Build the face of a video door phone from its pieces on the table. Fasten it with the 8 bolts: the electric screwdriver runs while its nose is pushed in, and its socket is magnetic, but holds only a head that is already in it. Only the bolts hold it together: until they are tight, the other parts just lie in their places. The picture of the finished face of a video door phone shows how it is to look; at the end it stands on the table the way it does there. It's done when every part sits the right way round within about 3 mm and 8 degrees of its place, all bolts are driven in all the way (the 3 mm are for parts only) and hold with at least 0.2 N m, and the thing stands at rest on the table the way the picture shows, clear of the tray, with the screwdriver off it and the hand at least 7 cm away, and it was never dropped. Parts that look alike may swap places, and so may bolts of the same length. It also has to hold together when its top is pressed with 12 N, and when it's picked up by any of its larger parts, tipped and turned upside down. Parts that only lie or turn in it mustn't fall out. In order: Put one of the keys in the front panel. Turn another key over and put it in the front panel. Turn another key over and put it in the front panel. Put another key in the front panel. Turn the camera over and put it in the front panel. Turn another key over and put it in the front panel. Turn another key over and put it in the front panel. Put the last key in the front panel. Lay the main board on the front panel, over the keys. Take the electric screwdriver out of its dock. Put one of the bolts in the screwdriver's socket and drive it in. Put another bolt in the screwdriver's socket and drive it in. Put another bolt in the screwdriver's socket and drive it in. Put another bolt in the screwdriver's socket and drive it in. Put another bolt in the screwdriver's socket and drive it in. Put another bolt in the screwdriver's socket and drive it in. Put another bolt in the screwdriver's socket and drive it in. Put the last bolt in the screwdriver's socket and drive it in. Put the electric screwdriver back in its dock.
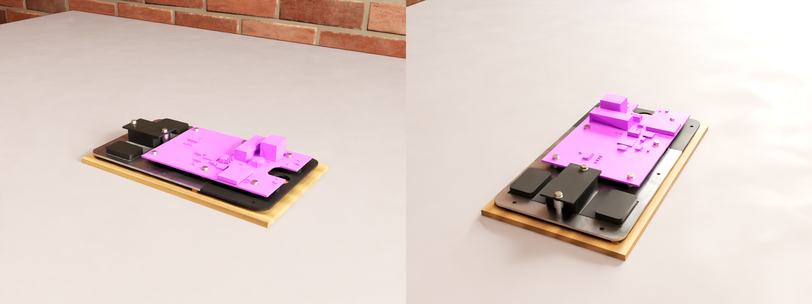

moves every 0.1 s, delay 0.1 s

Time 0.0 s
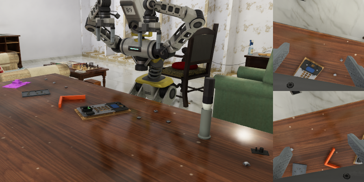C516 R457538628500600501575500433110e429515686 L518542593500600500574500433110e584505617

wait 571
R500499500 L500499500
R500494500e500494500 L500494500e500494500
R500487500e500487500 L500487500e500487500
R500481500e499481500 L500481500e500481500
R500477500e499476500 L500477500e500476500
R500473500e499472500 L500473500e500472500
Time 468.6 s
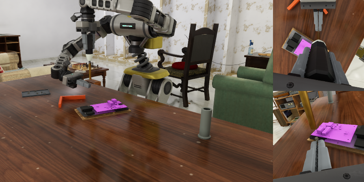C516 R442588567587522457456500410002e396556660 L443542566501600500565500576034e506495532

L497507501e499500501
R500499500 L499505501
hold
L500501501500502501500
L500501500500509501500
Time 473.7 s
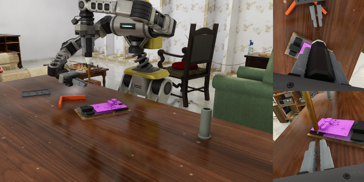C516 R433588571586531459456502410008e391549664 L443545565500600500573500568034e507497531

R449505522515499521500 L510511467
R447506522516500523500 L511516461
R445508522515501524500 L511520461
R444508522515501524500 L510521466
R444508523515501525500 L508521474
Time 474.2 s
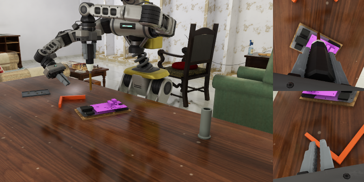C516 R409591582568567471454507411008e386537667 L447552548500600500573500568034e515502526

R444508523514502525500e495478501 L505520482
R442509523512503525500 L503516490
R442509522512504525500 L501512496
R445510520511504525500 L500508500
R452510518509503523500 L500505501
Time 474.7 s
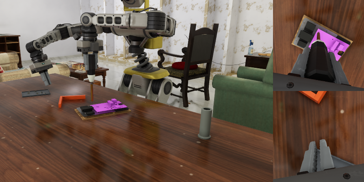C516 R375596595525596491446506416008e383526667 L450562540500600500573500568034e520508523

R463510514506502518500
R473509510504502513500
R485508506503501507500
R494506502501500503500
R498504500
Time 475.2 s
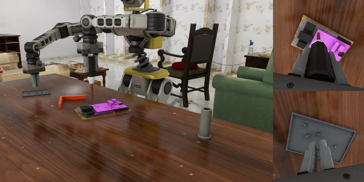C516 R360600601501600499442500419008e383526667 L450563540500600500573500568034e520508523

R500502500500500501500
hold
hold
hold
hold
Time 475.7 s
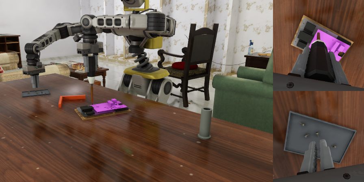C516 R360601601500600499442499418008e383526666 L450563540500600500573500568034e520508523

hold
hold
hold
hold
hold
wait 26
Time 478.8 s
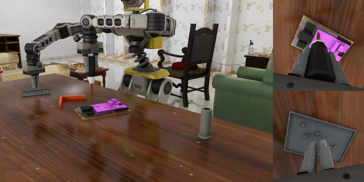C516 R360601601500600499442499418008e383526666 L450563540500600500573500568034e520508523

hold
hold
hold
hold
hold
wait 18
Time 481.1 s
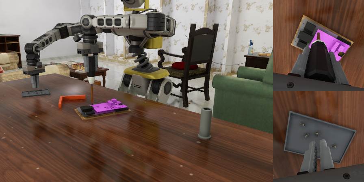C516 R360601601500600499442499418008e383526666 L450563540500600500573500568034e520508523

hold
hold
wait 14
R500501500
R499504500500497500500 L501500500
R499508500500494500500 L501501500
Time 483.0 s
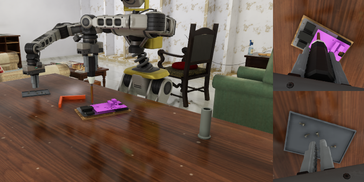C516 R360601601500600499442499418008e383526666 L450563540500600500573500568034e520508523

R499512500501491500500 L501503500
R499514500501491500500 L500503500
R500514500500493500500 L500502501
R500512500500496500500
R500508500500498500500
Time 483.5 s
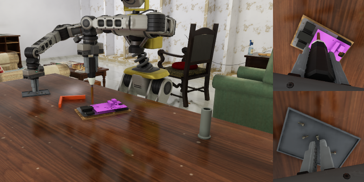C516 R359608601500600500454500411008e384530664 L450565540500600500573500568034e520508523

R500504500
R500502500
hold
R500501500500500500492
hold
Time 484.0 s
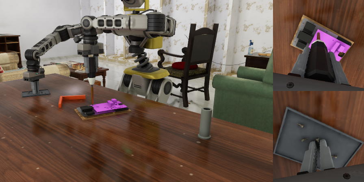C516 R359610601500600500455500411008e384530664 L450565540500600500573500568034e520508523

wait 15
L500500500
hold
L499499500
hold
L499499501
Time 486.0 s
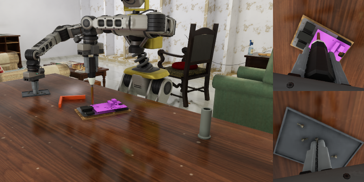C516 R359610601500600500455500411002e384530664 L450565540500600500573500568034e520508523

L499499500
L500500500
hold
hold
hold
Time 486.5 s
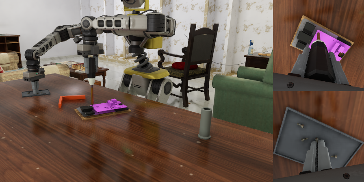C516 R359610601500600500455500411002e384530664 L450565540500600500573500568034e520509523

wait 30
R500498500
R500494500 L500500500
R502488498499500499500 L500501500
R507483494499500497500 L500502500
R515480488498500494500 L500502500
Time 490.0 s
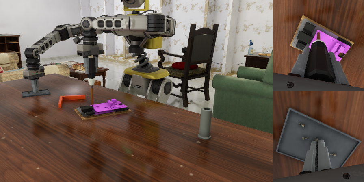C516 R360606600501600499455500411002e384529664 L450566540500600500573500568034e520509523

R525479480497500492500 L500502500
R535481474495500489500e500495490 L500503500
R542485469494499485500 L500504500
R545489466493499484500 L500504500
R547492465493500483500 L500505500
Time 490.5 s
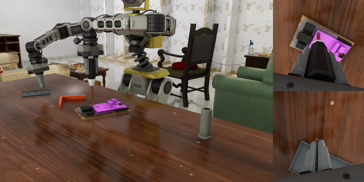C516 R379596586524597490456502410002e384528659 L450566540500600500573500568034e519509523

R549493465493500483500
R549495465493500483500 L500504500
R549497465492500484500
R548498464491500484500 L500504499
R548499464491500484500
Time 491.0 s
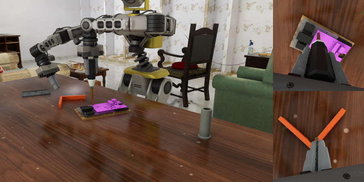C516 R405594567551583478457502410002e388535649 L450567540501600500573499568034e519509523

R547501464492501484500
R546502463492501484500e515519477
R545503463491501484500
R542505465492501486500 L500504500
R538508468493501487500 L500505500
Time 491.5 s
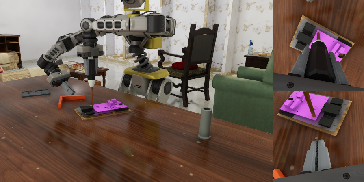C516 R429595548572561466456501410002e397546636 L450567540501600500573499568034e519510523

R532511474494501490500 L500504500
R525514481495501493500
R517514489497501496500
R510514494 L500504499
R505512497 L500505499
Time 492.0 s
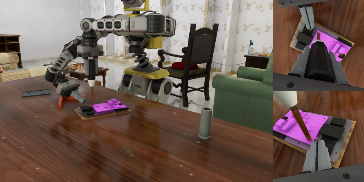C516 R441601539578550461455500411002e407554628 L450567540501600500573499568034e519510523

R502508499
R501505500
hold
R500503500
L501505500
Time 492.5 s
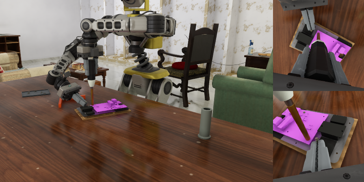C516 R442603538578549461455500411002e408554628 L450567540501600500573499568034e519510523

hold
hold
hold
hold
hold
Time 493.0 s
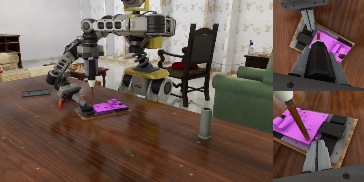C516 R442603538578549461455500411002e409555628 L450567540500600500573500568034e520510523

L500505500
L500504500
hold
hold
hold
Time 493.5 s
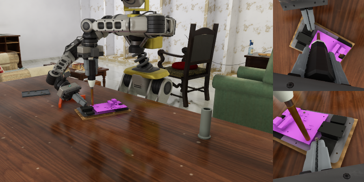C516 R442603538578549461455500411002e408555628 L450567540500600500573500568034e520510523

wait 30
L500503499
L500502499
L500498499
L500492499
R499501501 L499484502
